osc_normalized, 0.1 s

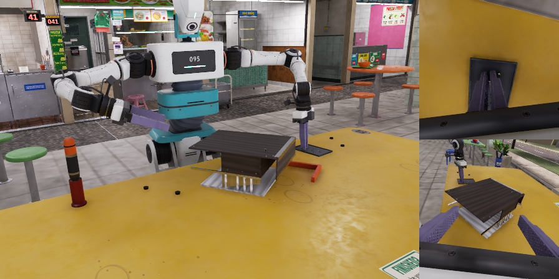R 488 -264 238, 20 91 -36, 98 -21 0, 128. L 393 418 16, 6 3 -100, -44 90 0, 6. Base. Camera 1543 -577 500, -87 40 -29, 42 91 -4

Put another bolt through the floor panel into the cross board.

[0.000, 0.000, 0.000, 0.000, 0.000, 0.000, -1.00, 0.000, 0.000, 0.044, 0.000, 0.000, 0.000, 1.00, 0.000, 0.000, 0.000]
